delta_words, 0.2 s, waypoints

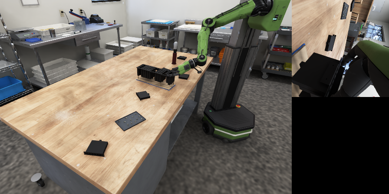R 185 488 1086, -74 43 51, -56 3 -83, 58, tips 15 -5 125, 14 92 126, 6 45 63, -10 43 55. Base. Camera 606, 0 54 84, 100 0 0

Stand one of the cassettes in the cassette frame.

R right 2 near 4 tipaway 0 open 3t499498500i500505500m500500502r500499502 B500500501
